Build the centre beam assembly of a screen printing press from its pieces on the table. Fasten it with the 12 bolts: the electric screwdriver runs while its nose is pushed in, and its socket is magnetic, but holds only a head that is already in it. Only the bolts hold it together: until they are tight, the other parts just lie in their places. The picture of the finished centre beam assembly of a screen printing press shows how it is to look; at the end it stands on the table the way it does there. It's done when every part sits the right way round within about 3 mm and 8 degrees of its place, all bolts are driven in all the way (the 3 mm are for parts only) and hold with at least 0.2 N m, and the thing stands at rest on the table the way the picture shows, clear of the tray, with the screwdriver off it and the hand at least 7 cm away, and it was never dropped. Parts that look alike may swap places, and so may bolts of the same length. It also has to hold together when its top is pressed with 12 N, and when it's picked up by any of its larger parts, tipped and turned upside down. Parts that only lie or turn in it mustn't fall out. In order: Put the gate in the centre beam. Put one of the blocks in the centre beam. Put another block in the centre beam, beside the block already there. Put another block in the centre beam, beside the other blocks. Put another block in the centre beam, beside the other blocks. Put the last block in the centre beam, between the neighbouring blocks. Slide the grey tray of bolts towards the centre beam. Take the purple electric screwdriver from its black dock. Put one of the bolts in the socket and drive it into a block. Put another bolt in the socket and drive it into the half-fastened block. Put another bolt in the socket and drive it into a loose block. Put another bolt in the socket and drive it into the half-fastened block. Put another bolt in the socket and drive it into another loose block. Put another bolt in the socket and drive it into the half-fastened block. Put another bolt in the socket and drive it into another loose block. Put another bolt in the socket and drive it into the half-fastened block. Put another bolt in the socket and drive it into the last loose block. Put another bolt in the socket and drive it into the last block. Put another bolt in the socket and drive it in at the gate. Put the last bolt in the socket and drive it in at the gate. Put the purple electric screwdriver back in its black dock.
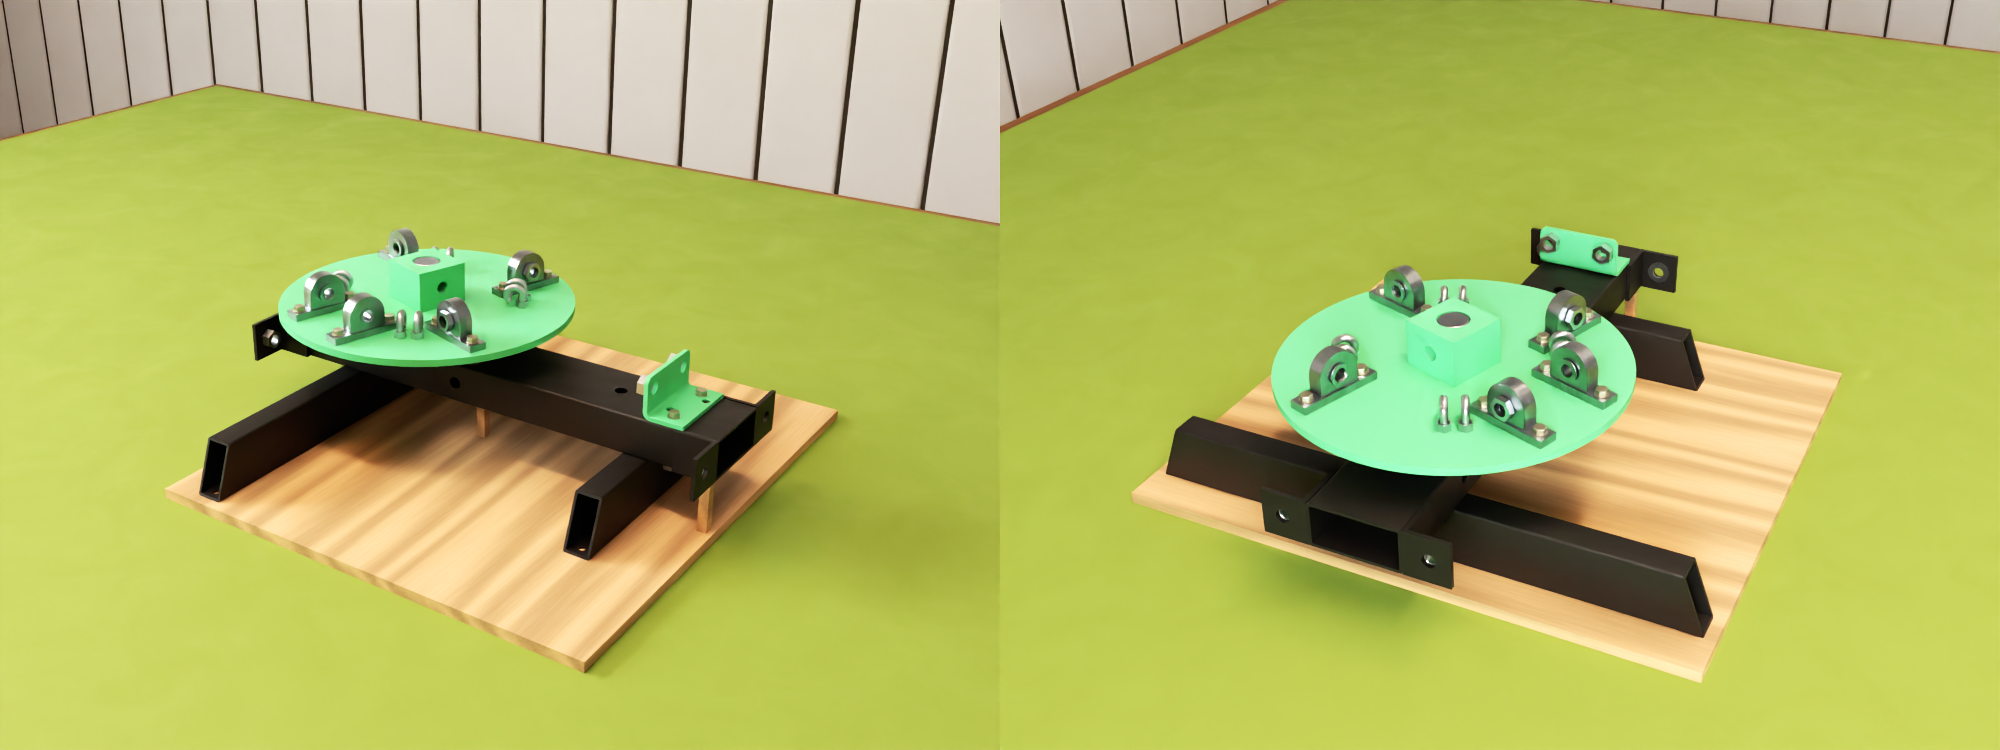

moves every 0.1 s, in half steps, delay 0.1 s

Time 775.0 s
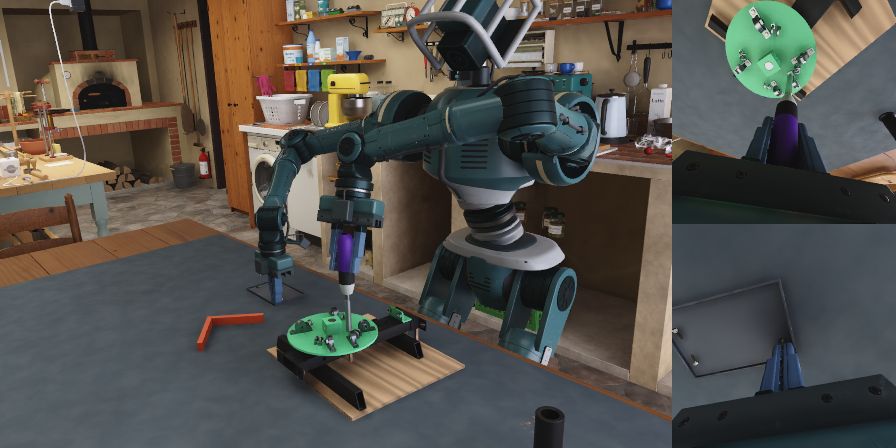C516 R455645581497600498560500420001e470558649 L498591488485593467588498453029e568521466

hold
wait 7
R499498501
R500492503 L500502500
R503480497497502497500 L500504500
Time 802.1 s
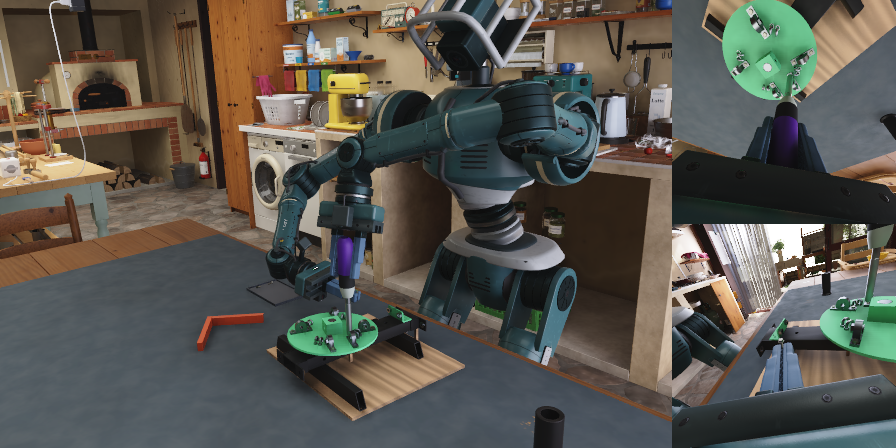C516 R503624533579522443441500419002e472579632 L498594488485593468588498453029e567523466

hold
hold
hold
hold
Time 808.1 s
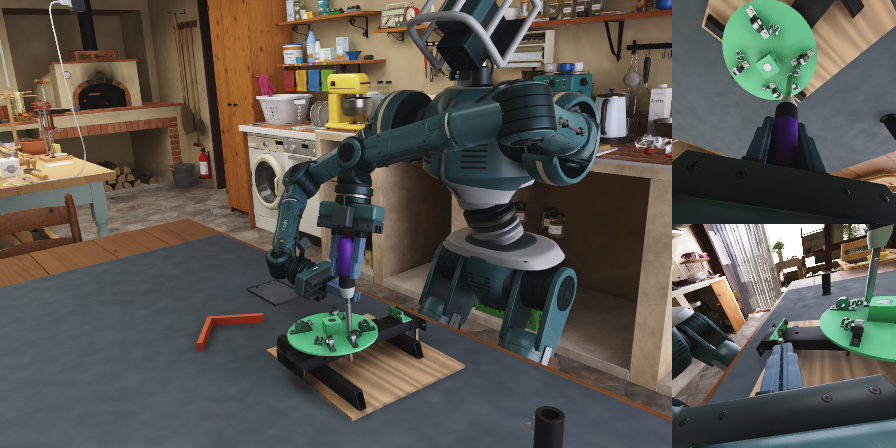C516 R503624533579522443441500419002e472579632 L498594488485593468588498453029e567523466

hold
hold
hold
hold
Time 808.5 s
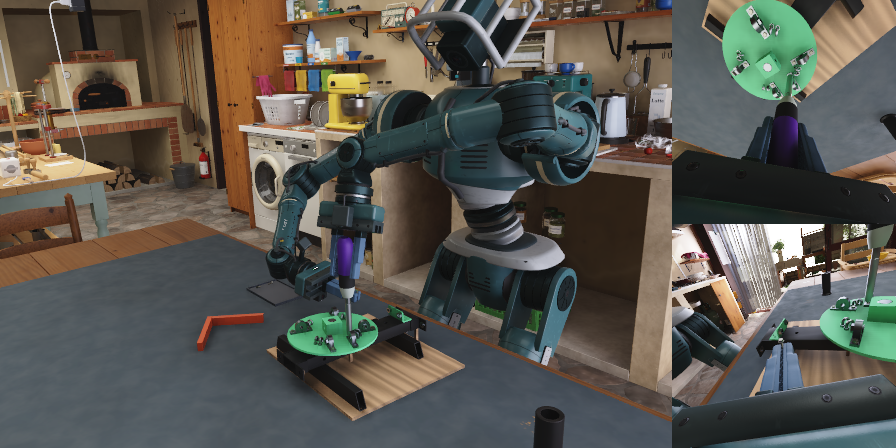C516 R503624533579522443441500419002e472579632 L498594488485593468588498453029e567523466

hold
hold
hold
hold
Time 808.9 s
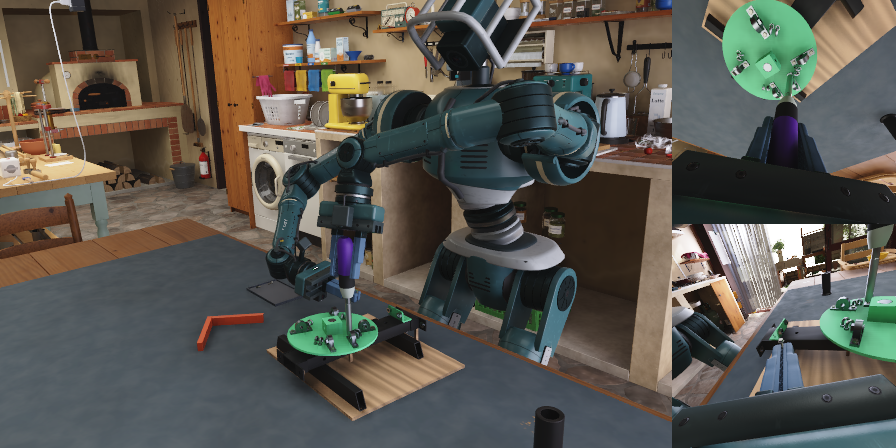C516 R503624533579522443441500419002e472579632 L498594488485593468588498453029e567523466

hold
hold
hold
hold
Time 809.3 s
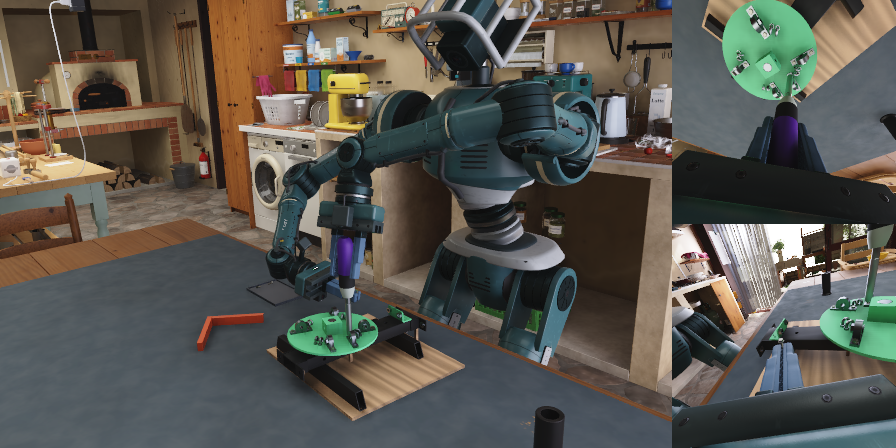C516 R503624533579522443441500419002e472579632 L498594488485593468588498453029e567523466

hold
hold
hold
hold
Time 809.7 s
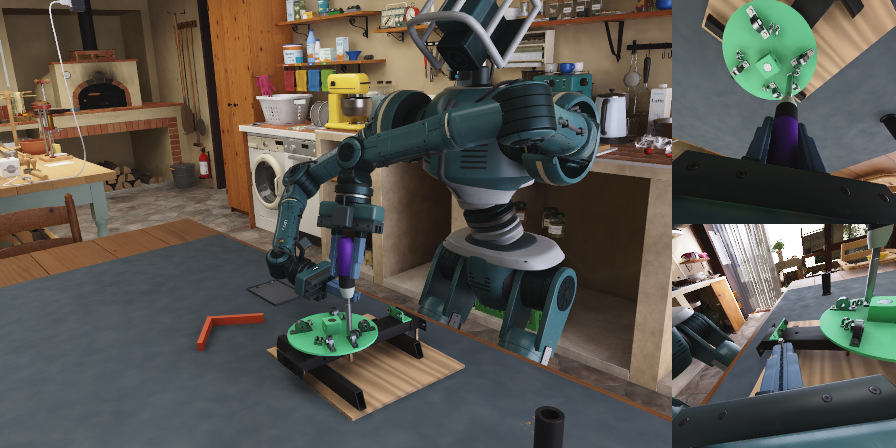C516 R503624533579522443441500419002e472579632 L498594488485593468588498453029e567523466

hold
hold
hold
hold
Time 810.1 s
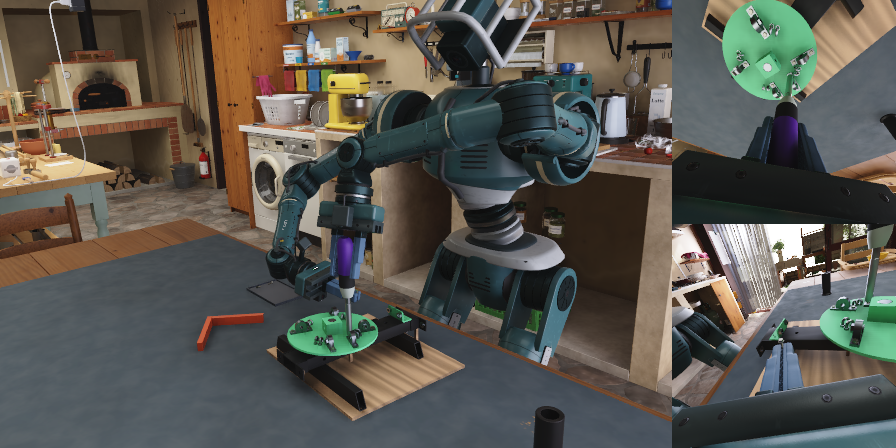C516 R503624533579522443441500419002e472579632 L498594488485593468588498453029e567523466

hold
hold
hold
hold
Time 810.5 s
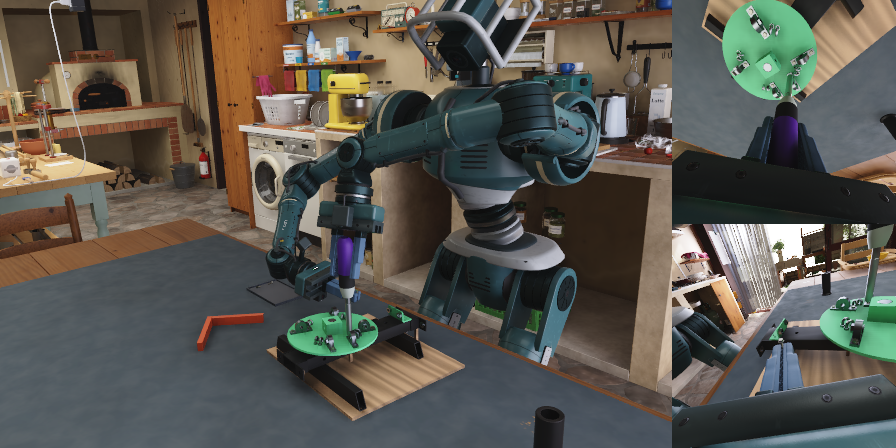C516 R503624533579522443441500419002e472579632 L498594488485593468588498453029e567523466

hold
hold
hold
hold
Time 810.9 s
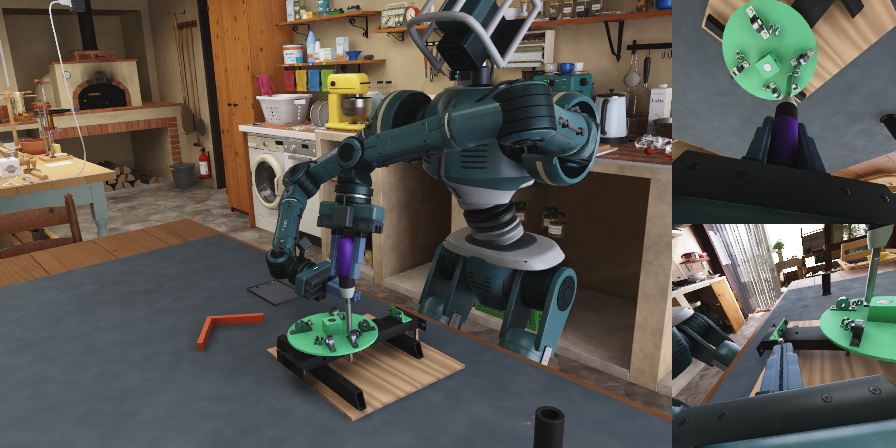C516 R503624533579522443441500419002e472579632 L498594488485593468588498453029e567523466

hold
hold
hold
hold
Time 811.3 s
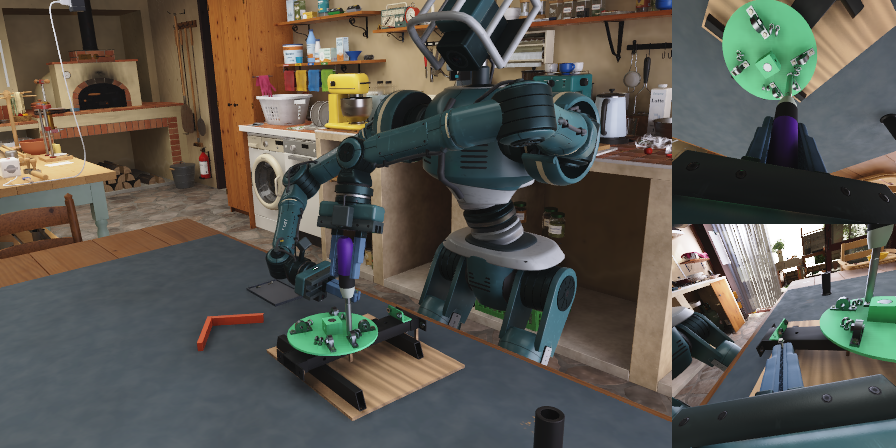C516 R503624533579522443441500419002e472579632 L498594488485593468588498453029e567523466

hold
hold
hold
L500500500
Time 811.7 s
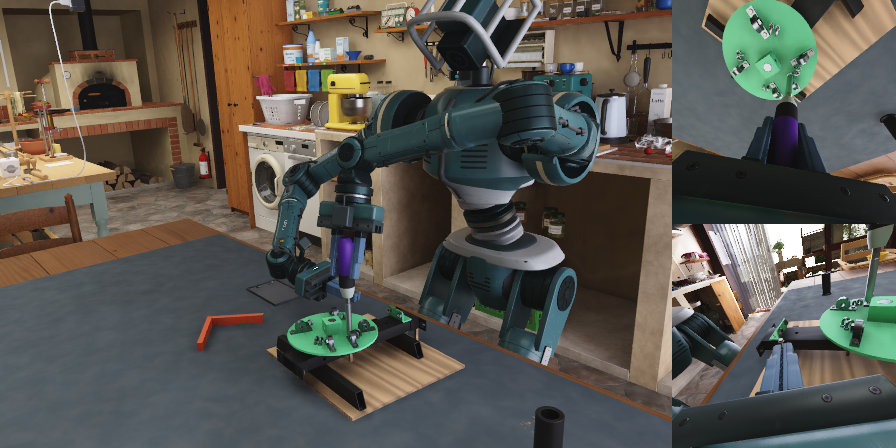C516 R503624533579522443441500419002e472579632 L498594488485593468588498453029e567523466

L500502500
L500504500
L501508501
L500512500
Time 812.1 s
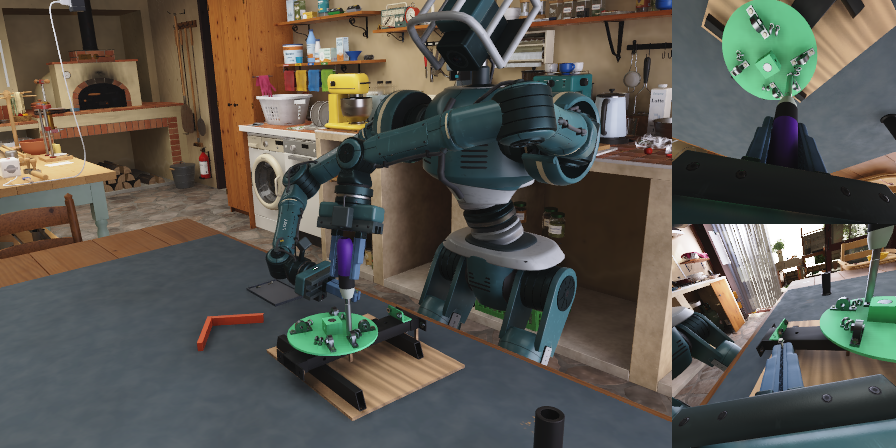C516 R503624534579522443441500419002e472579632 L498594488485593468588498453029e567523466

L500516500
L500516500
L500518500
L500518500
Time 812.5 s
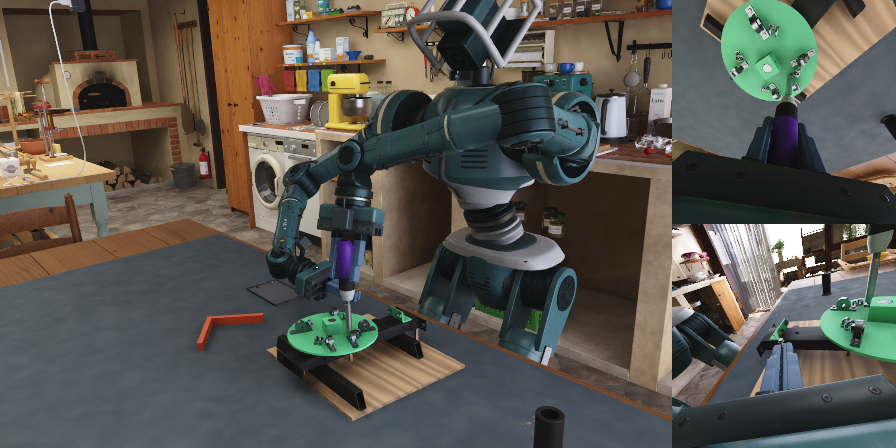C516 R503624534579522443441500419002e472579632 L498595488485593468588498453029e567524466

hold
L500518500
hold
L500518500
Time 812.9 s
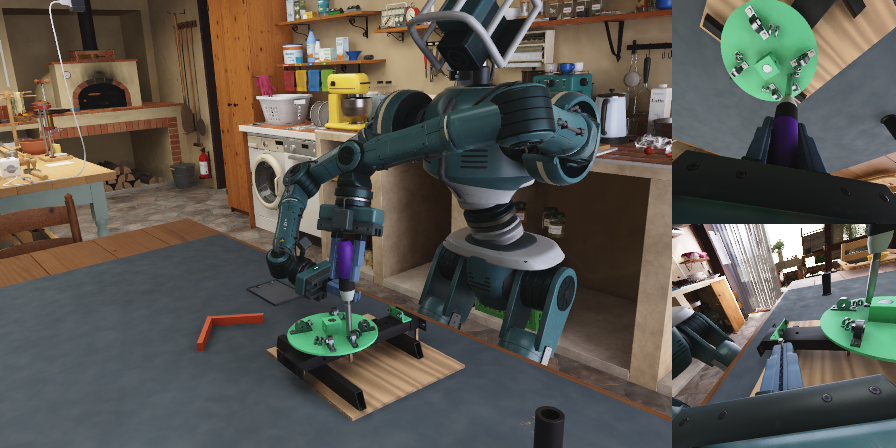C516 R503624534579522443441500419002e472579632 L498595488485593467588498453029e567524466

hold
hold
hold
hold
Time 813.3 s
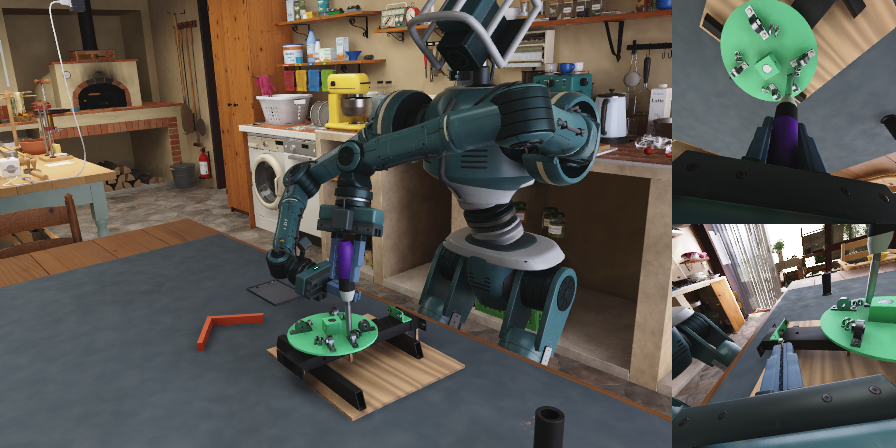C516 R503624534579522443441500419002e472579632 L498596488485593467588498453029e567524466

hold
hold
hold
hold
